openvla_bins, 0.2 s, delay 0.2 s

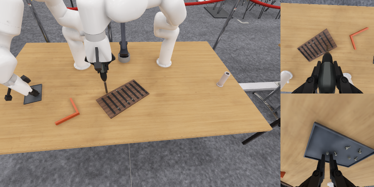R -663 -7 898, 17 43 89, -74 -54 40, 11. L -176 -122 664, -5 63 77, -99 9 -13, 30. Camera 1514, 6 -64 -77

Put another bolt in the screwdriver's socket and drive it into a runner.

128 128 128 128 128 128 17 128 128 128 128 128 128 0
